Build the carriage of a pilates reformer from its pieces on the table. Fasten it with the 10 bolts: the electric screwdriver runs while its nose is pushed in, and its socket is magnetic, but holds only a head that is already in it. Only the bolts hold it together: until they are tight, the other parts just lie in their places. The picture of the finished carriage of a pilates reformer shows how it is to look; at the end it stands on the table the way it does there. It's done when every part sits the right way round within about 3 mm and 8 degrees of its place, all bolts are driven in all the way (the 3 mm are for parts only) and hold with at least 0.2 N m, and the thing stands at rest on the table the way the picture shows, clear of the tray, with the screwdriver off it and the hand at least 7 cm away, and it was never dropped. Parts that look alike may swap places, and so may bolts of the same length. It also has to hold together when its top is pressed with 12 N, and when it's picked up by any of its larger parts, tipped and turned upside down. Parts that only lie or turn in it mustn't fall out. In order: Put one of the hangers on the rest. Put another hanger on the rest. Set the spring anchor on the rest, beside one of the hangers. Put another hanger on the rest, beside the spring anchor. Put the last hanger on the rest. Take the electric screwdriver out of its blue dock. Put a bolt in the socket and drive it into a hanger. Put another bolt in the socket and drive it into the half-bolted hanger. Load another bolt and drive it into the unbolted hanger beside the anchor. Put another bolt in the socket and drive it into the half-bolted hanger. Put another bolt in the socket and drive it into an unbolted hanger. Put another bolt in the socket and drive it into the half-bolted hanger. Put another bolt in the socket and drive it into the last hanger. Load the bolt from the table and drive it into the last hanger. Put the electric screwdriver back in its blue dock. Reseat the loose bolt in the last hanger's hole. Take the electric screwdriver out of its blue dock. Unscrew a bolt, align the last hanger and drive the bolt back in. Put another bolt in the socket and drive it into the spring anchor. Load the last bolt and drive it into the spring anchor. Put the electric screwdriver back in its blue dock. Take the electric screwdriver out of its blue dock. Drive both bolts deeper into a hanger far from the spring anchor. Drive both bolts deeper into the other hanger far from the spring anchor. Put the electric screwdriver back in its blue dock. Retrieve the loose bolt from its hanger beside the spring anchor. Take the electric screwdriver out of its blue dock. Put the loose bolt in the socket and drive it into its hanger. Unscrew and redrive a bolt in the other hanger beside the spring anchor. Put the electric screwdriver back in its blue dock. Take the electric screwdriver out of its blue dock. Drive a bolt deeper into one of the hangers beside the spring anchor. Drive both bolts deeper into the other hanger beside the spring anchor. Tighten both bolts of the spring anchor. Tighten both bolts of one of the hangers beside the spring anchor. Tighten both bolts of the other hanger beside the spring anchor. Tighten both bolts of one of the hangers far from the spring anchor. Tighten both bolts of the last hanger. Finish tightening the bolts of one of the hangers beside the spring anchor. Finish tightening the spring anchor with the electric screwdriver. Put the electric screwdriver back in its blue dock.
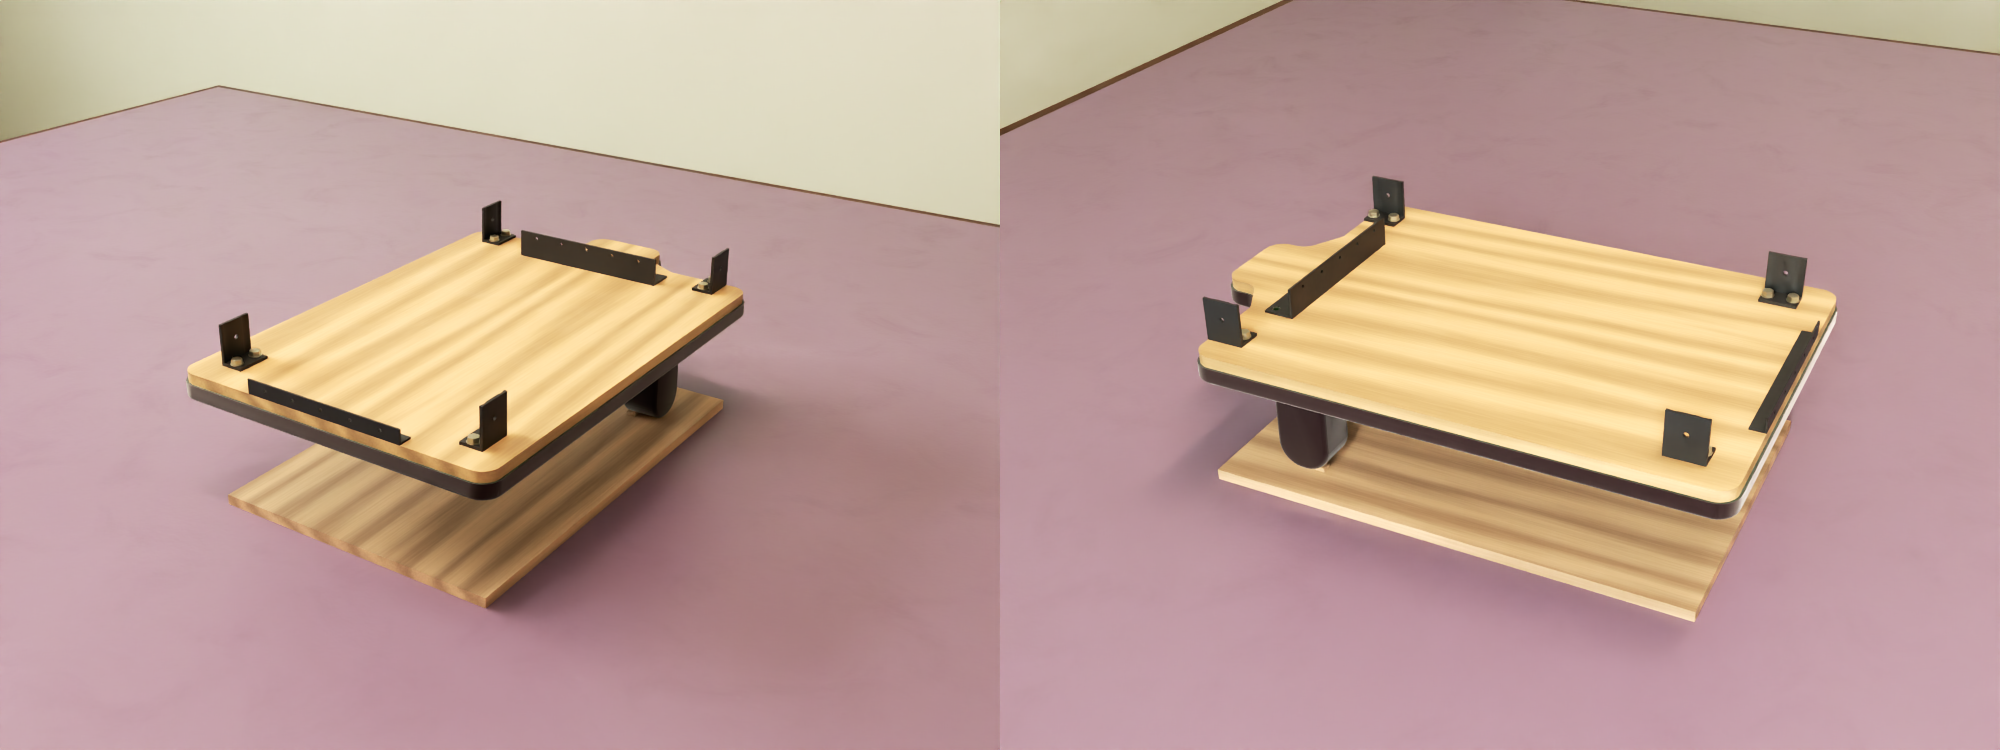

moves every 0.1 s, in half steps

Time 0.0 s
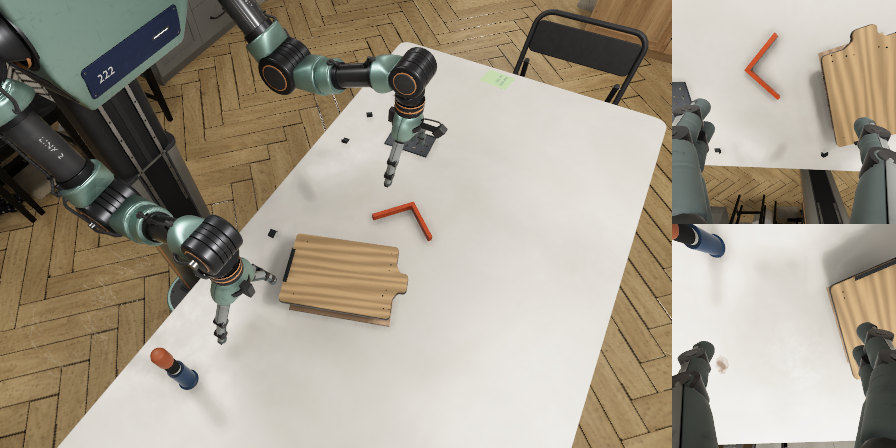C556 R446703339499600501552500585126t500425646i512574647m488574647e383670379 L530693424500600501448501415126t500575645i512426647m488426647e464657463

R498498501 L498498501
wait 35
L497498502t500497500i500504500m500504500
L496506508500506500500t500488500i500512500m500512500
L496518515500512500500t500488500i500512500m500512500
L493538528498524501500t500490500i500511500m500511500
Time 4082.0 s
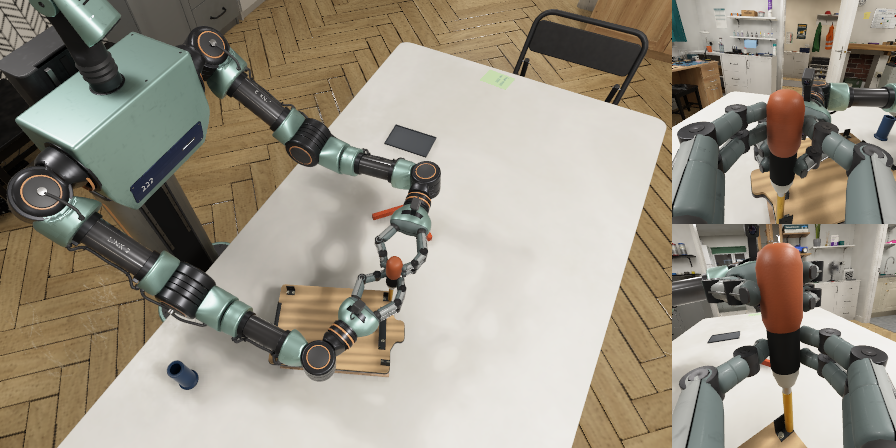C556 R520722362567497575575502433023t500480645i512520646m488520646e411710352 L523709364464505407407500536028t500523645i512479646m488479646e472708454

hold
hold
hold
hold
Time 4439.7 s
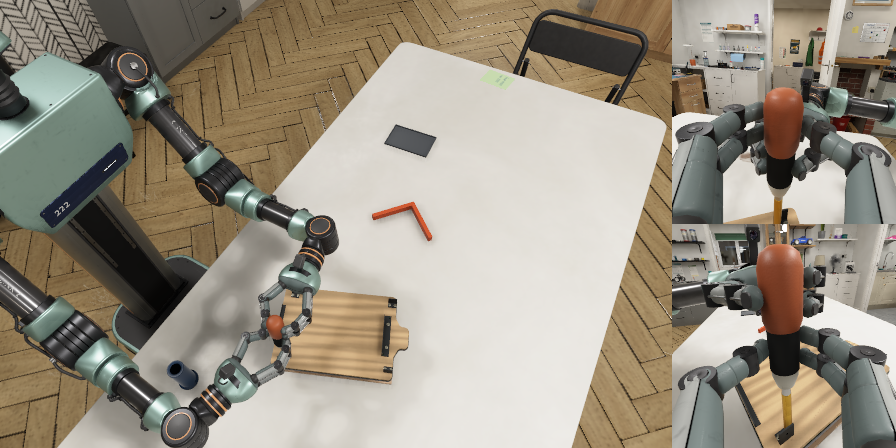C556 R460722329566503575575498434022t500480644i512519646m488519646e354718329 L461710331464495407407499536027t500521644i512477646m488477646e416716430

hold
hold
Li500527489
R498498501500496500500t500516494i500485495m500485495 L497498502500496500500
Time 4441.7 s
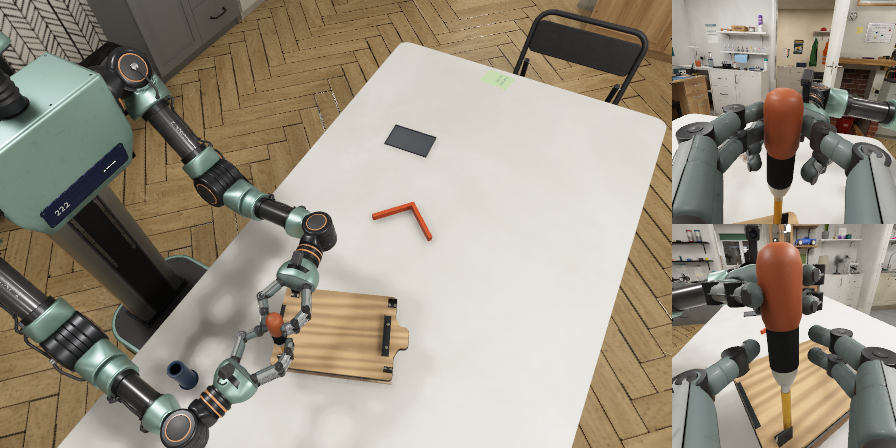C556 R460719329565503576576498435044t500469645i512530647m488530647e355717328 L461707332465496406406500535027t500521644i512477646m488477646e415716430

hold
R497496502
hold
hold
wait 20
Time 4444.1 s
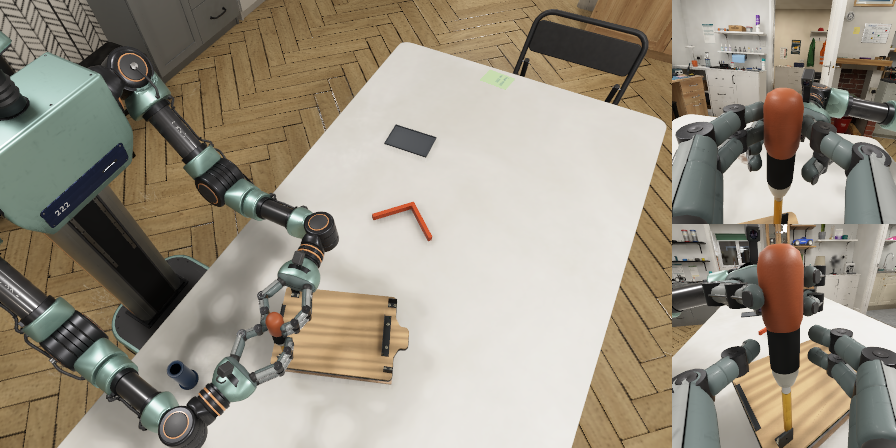C556 R460719329566503575575498434044t500469645i512530647m488530647e354718329 L462707332464495407407500536027t500521644i512477646m488477646e416716430

R496496501498500501500
R496496501500500503500
Rt500504501i500494500m500495500
L500498503
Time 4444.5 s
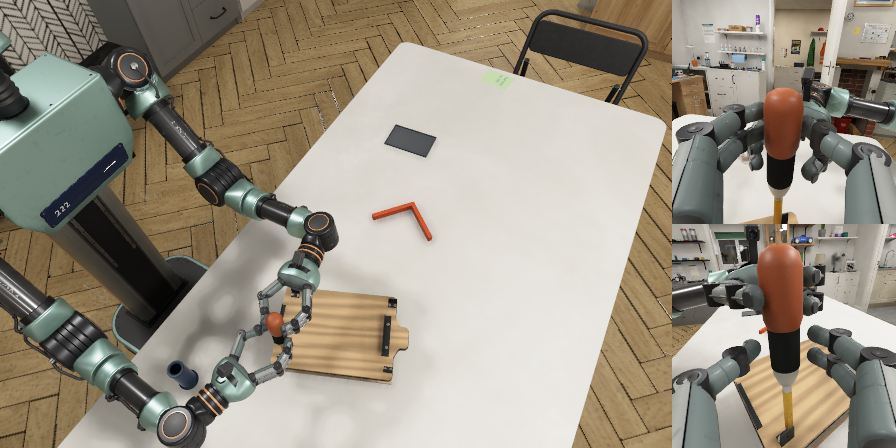C556 R460719329566504575575499434040t500471646i512528647m488528647e354718329 L462707332464495407407500536027t500521644i512477646m488477646e416716430

R500500503t500505500m500495500 L501498504500502500500
Rt500506500i500494500m500495500
Rt500506500i500494500m500495500
Rt500505500i500494500m500495500 L498498501
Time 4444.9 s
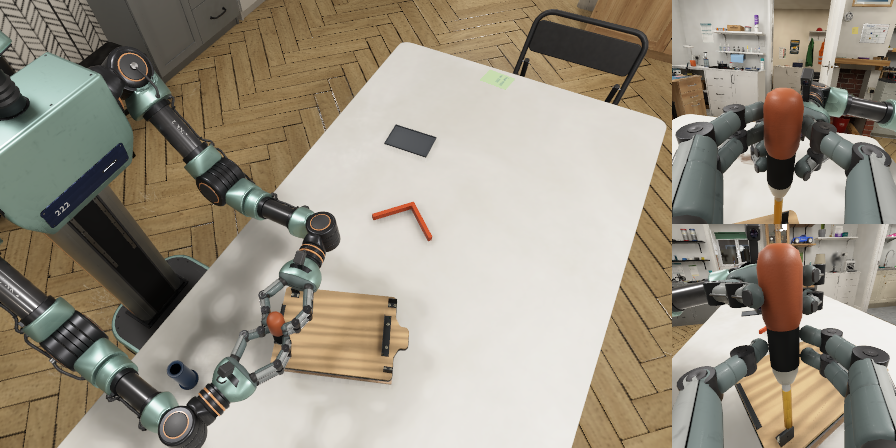C556 R460719329566504575575499434028t500477646i512522647m488522647e354718329 L462707332464495407407499536027t500521644i512477646m488477646e417715430

Rt500506500i500498500m500495500
Rt500501499m500499499
Rt500511496i500490497m500491497
Rt500524489i500480492m500481493
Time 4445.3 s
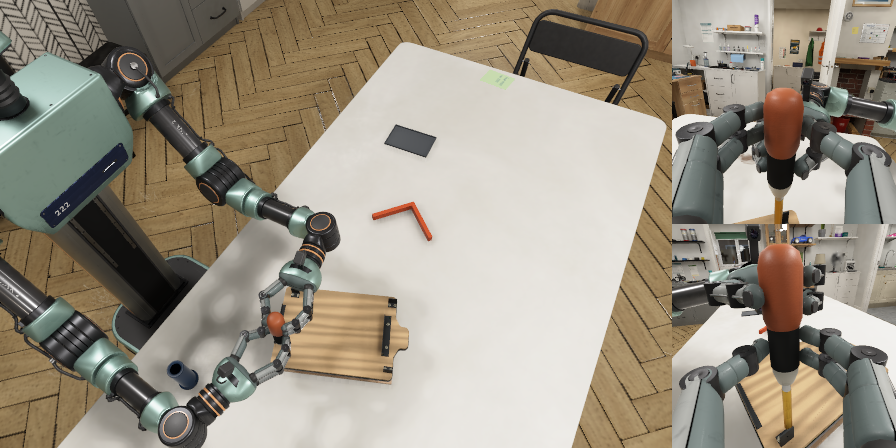C556 R460719329566504575575499434025t500479645i512521647m488521646e354718329 L462707332464496407407499536027t500521644i512477646m488477646e417715430

Rt500534481i500471487m500473488
Rt500533482
hold
hold
hold
hold
hold
hold
hold
hold
hold
hold
hold
hold
hold
hold
Rt500531483
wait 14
Ri500471487
hold
hold
hold
hold
Rt500531484
hold
hold
hold
hold
hold
hold
hold
hold
hold
hold
hold
hold
hold
L496498501
R494498502
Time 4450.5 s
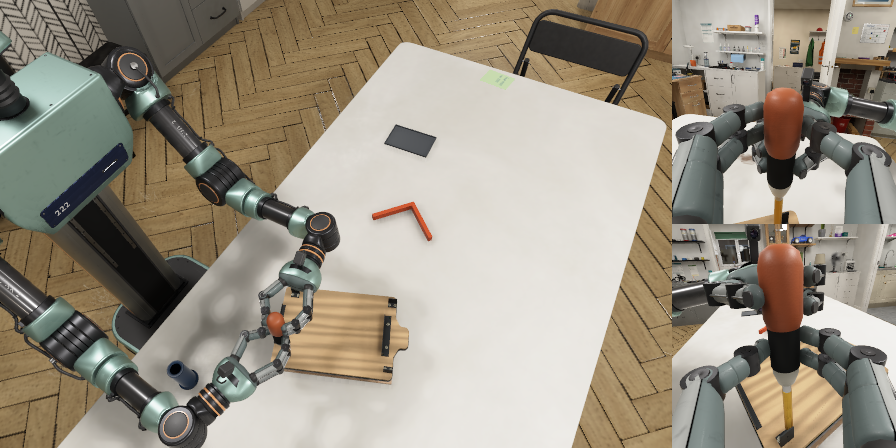C556 R460719329566504575575499434022t500481645i512520647m488520646e354718329 L462707332464495407407499536027t500521644i512477646m488477646e417715430

R494500502 L496500501
R497502502 L496502501
R497504502 L497502502
L498502501
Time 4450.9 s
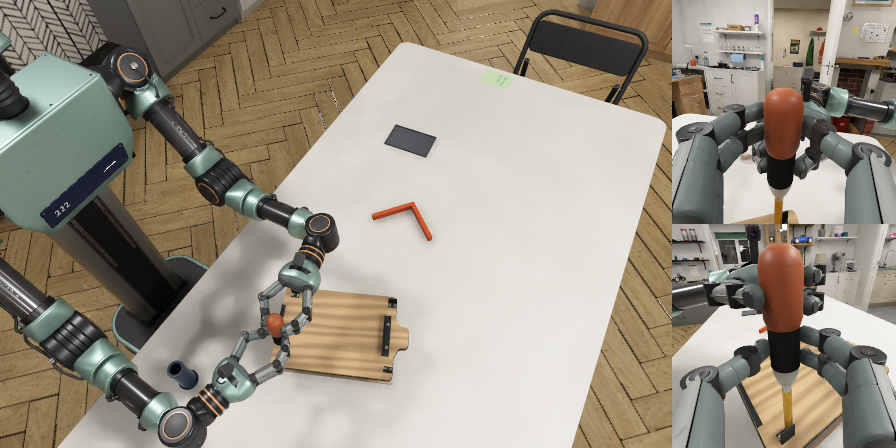C556 R459720329566504575575499434022t500481645i512520647m488520646e354718329 L462708332464496407407499536027t500521644i512477646m488477646e416716430

R497502502 L498502501
R497502502m500473488
R498502504 L497502502
R498502504 L497502502
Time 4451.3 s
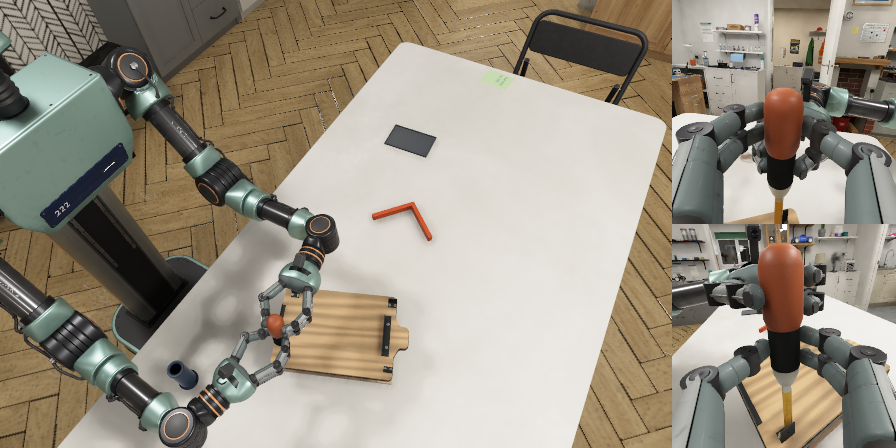C556 R459721329566504575575499434022t500481645i512520647m488520646e354718329 L461709332464495407407499536027t500521644i512477646m488477646e416716430

L498502501
R497504502 L498504501
R498508501 L498508501
R498512501 L498512501
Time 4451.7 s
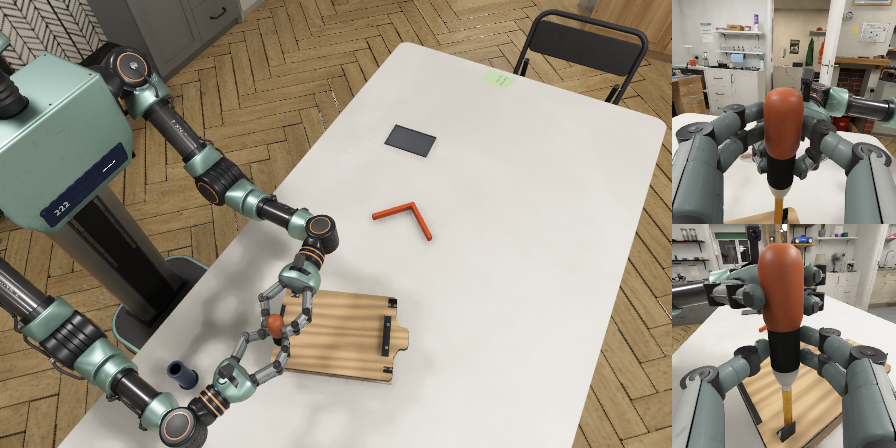C556 R459722329566504575575499434022t500481645i512520647m488520646e354718329 L461710332464495407407500536027t500521644i512477646m488477646e416716430

R498512501 L498514501
R498510501
hold
R497506500 L500506500
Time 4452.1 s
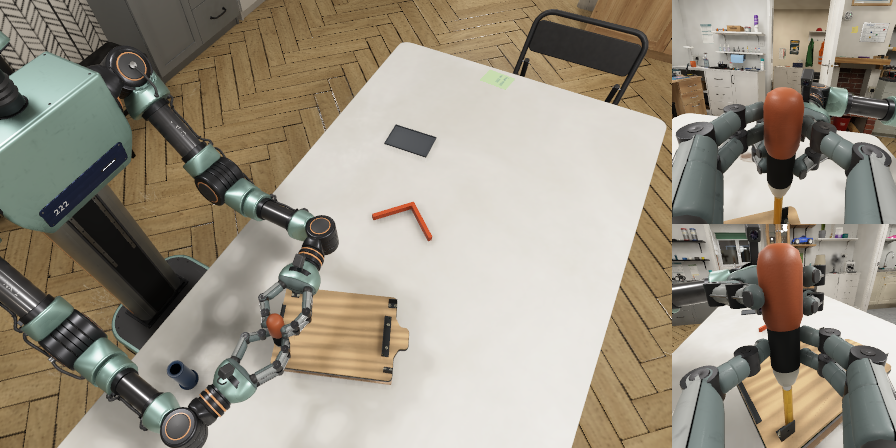C556 R459722329566504575575498434022t500481645i512520647m488520646e354718329 L461711332464495407407500536027t500522644i512478646m488478646e416715430

R499500498 L500500500
R499494498t500530485i500471486 L498494501i500526490
R498494501i500470486 L497494502m500526490
Lt500468484
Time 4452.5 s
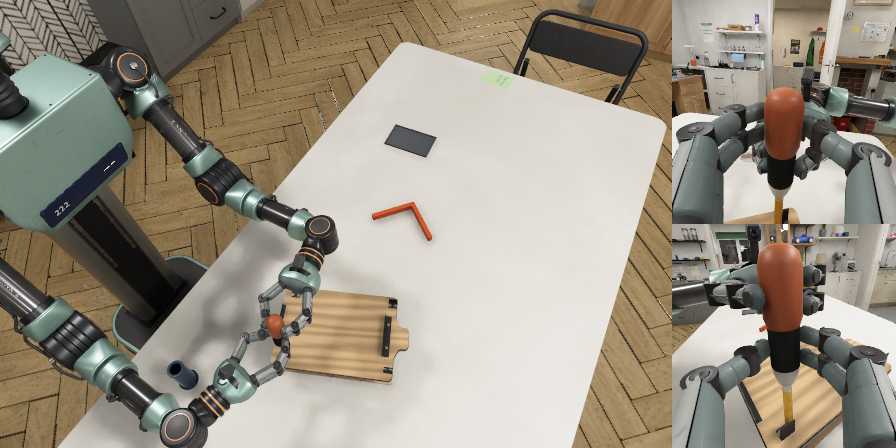C556 R459722329566504575575499434022t500481645i512520647m488520646e354718329 L461710332464495407407500536027t500522645i512478646m488478646e416716430

Ri500471486
Lm500527489
hold
Rt500531484
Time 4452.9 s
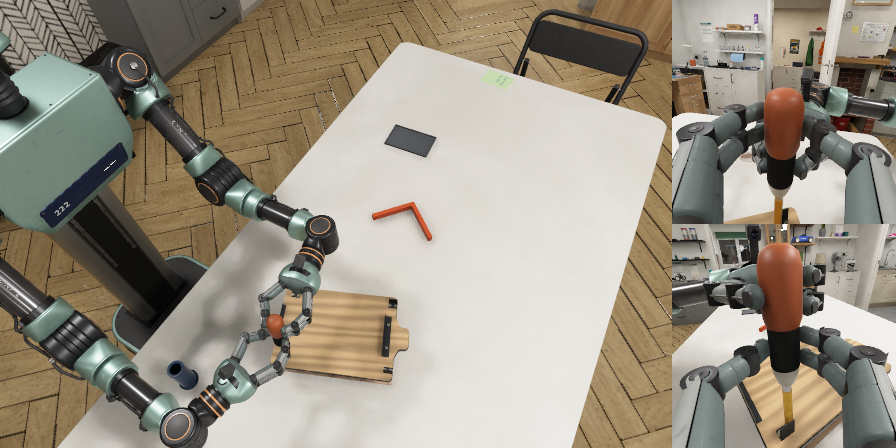C556 R459722329566504575575499434022t500480645i512520646m488520646e354718329 L461710332464495407407500537027t500522645i512478646m488478646e416716430

hold
hold
hold
hold
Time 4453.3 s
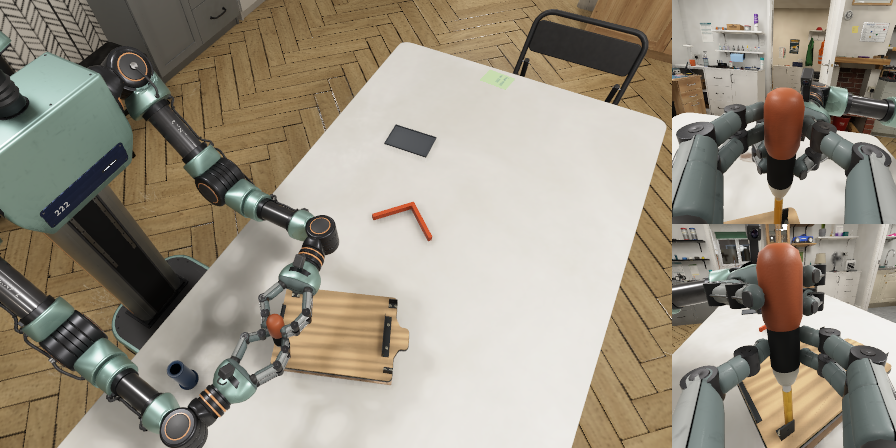C556 R459722329566504575575499434022t500480645i512520646m488520646e354718329 L461710332464495407407500537027t500522645i512478646m488478646e416716430

R498500501
R498502501 L500502503
R498506501 L500506503
R497508500 L500508503
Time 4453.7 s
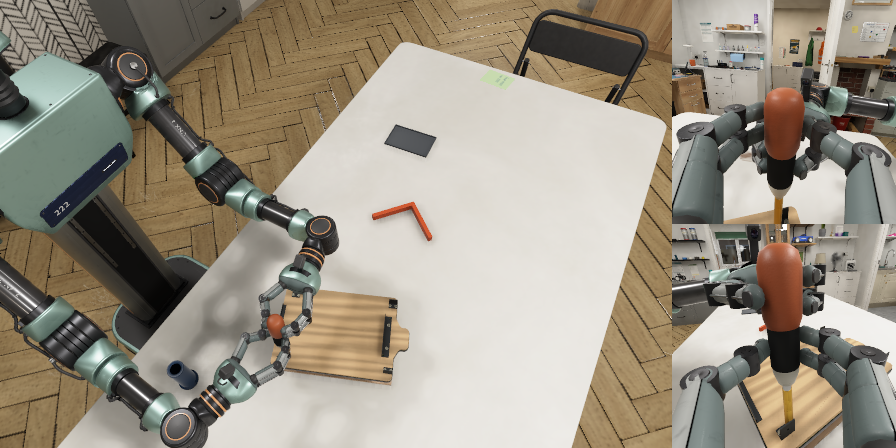C556 R459722329566504575575499434022t500481645i512520646m488520646e354718329 L461711332464495407407500537027t500522645i512478646m488478646e416715430

R497506500
Lm500526490
R500498500t500530485 L500498503i500525490
R500494500 L500494503
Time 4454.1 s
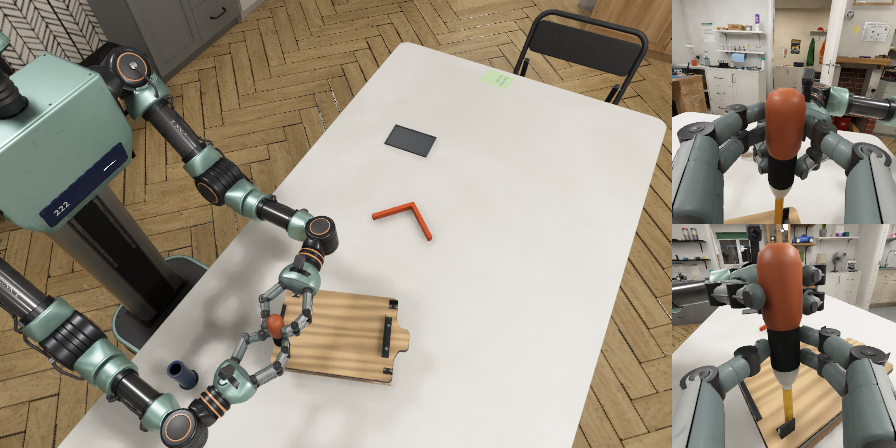C556 R459722329566504575575499434022t500481645i512520647m488520646e354718329 L461710332464495407407500536027t500522645i512479645m488479645e416716430

R500492500 L498492504t500467483i500524491m500525491
R500494500
L497496502i500525490m500525490
Rt500531484i500472487 Lt500469484
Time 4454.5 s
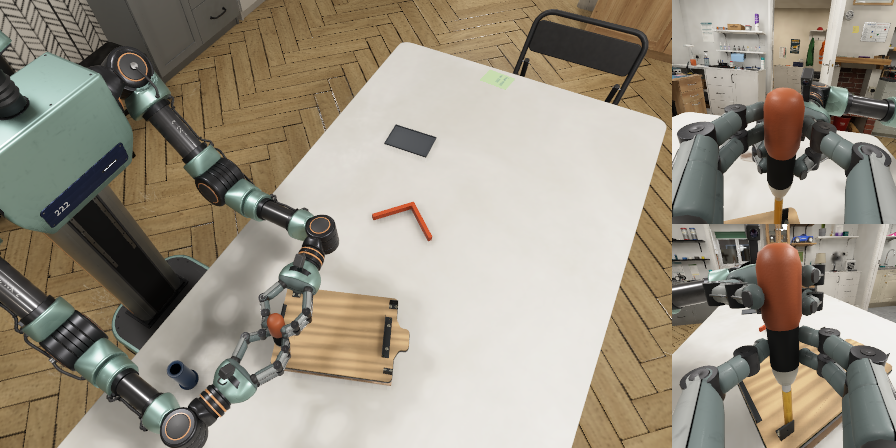C556 R460722329566504575575499434023t500480645i512519646m488520646e354718329 L461710332464496407407499536026t500521644i512478646m488478646e416716430

Lm500526489
hold
hold
hold
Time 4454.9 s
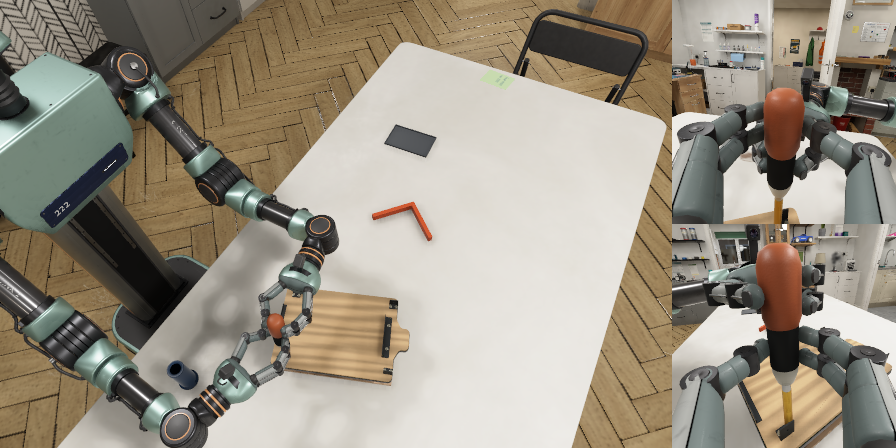C556 R459722329566504575575499434023t500480645i512519646m488519646e354718329 L461710332464496407407499536026t500521644i512478646m488478646e416716430

hold
hold
Rt500526488i500477490m500479491
R498496501500494500500t500510496i500491497m500492497 L497498502500494500500i500526489
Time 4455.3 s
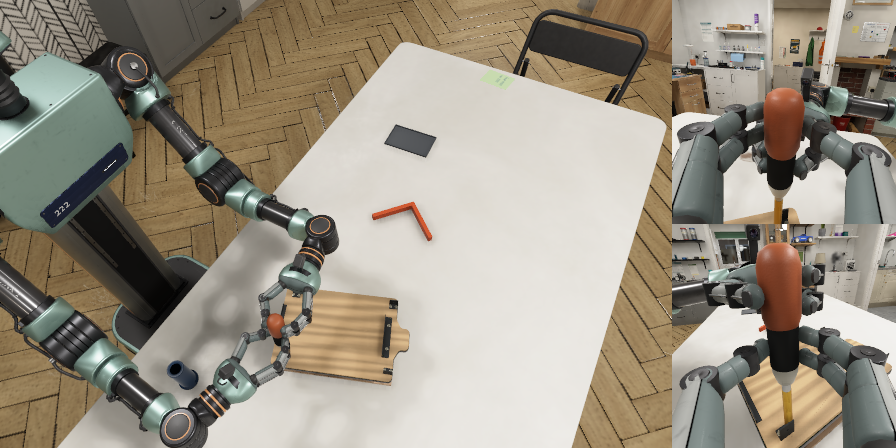C556 R459722329566504575575499434023t500480645i512519646m488520646e354718329 L461710332464496407407499536026t500521644i512478646m488478646e416716430

R498496501500488500500t500499500i500501500m500501500 L495496504500488500500
R497494500500488500500t500498500i500502500m500502500 L495496504500488500500
Rt500498500i500503500m500503500 L497494502
Rt500497500i500504500m500504500
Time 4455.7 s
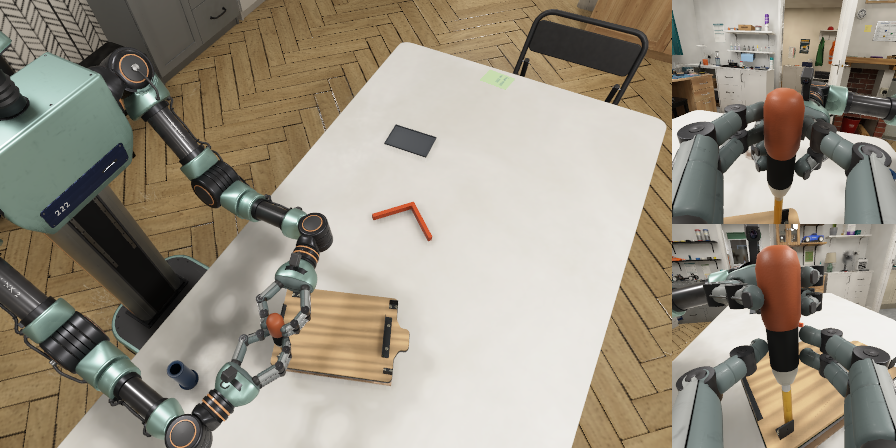C556 R459721329561504579579499439029t500476645i512522646m488522646e357714327 L461710332470496405405499530026t500521644i512478646m488478646e412719431

R498496504t500492500i500508500m500508500 L500494503
R498496504
R498494504t500495500 L498494501
L498492501
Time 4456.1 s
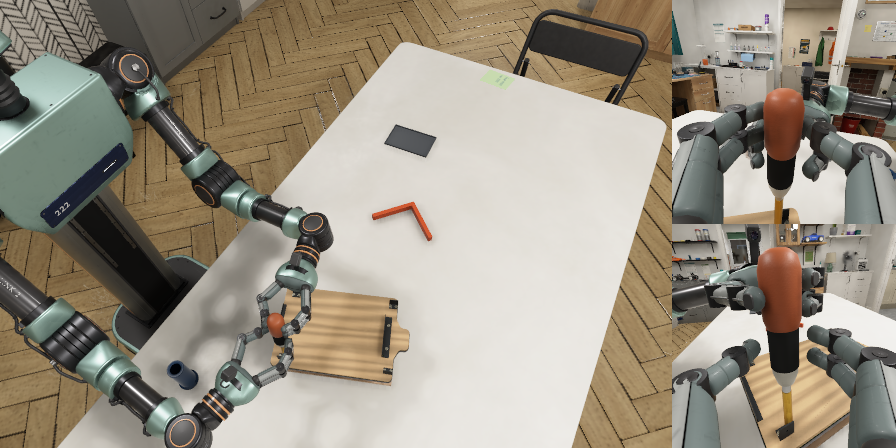C556 R459721329561504579579499439043t500469645i512529647m488529646e357714327 L461710332470496405405499530026t500521644i512478646m488478646e412719431

R498494504
R497494502 L497490502
R497492502 L497488502
R497492502500504500500 L497490502499504498500
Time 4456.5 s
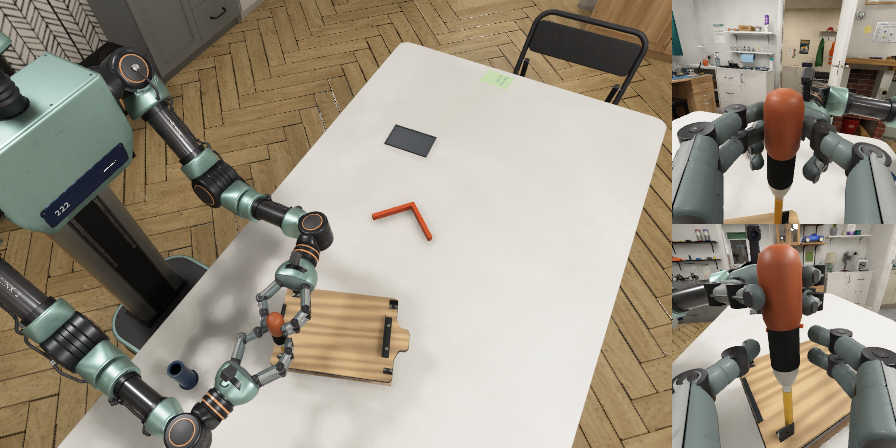C556 R459720329561504579579499439044t500469645i512530647m488530646e357714327 L461708332470496405405499530026t500521644i512478646m488478646e412719431

R498492501500506500500 L500492503499506498500
R498492501499508498500 L501490502500508500500
R497490502499508498500 L500490500500508500500
R495494504500506500500 L498492501500506500500
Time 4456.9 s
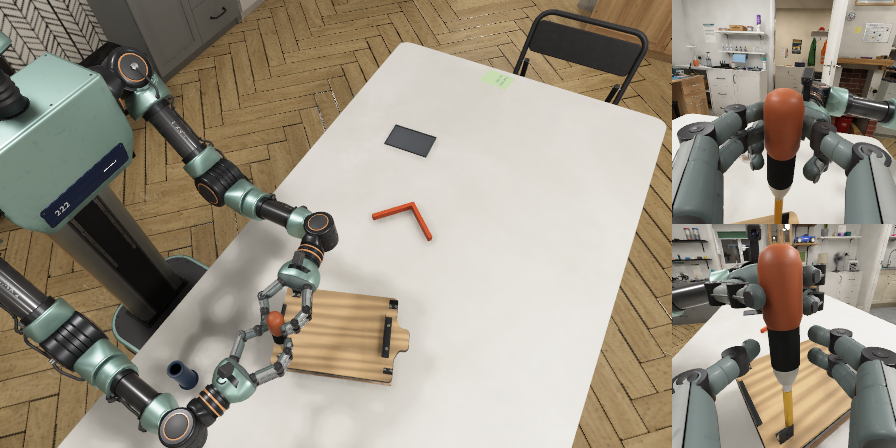C556 R459719329565504575576498435044t500469645i512530647m488530646e355717328 L462707332464496407407500536026t500521644i512478646m488478646e416716430

hold
Lm500526490
L497498502
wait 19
R498496504
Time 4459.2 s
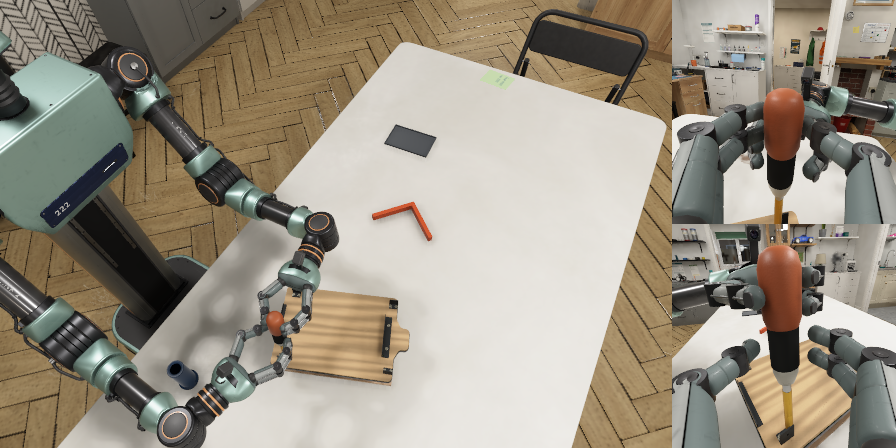C556 R459719329566504575575499434044t500469645i512530647m488530646e354718329 L462707332464496407407500536026t500521644i512478646m488478646e416716430

R498496504498500501500
R500496503
R500496503498500501500t500505500i500495500m500496500
R502498503 L500498503
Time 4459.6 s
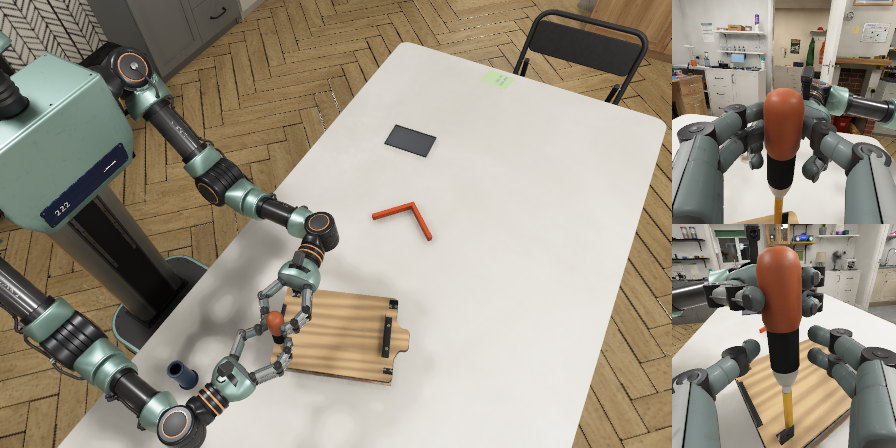C556 R460719329566505575575499434042t500470645i512529647m488529646e354718329 L462707332464496407407500536026t500521644i512478646m488478646e416716430

Rt500505500i500495500m500496500
Rt500505500i500495500m500496500
Rt500505500i500495500m500496500 L498498501
Rt500505500i500495500m500496500
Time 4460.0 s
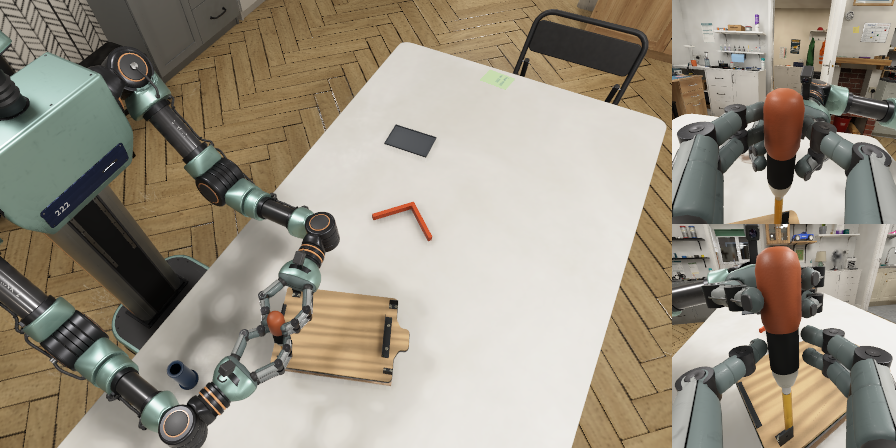C556 R460719329566506575575499434030t500477645i512522647m488524646e355717329 L462707332464496407407500536026t500521644i512478646m488478646e416716430

Rt500505500i500495500m500496500
Rt500499500i500500499m500496501
Rt500499500i500500499m500499501
Rt500512496i500491497m500493498
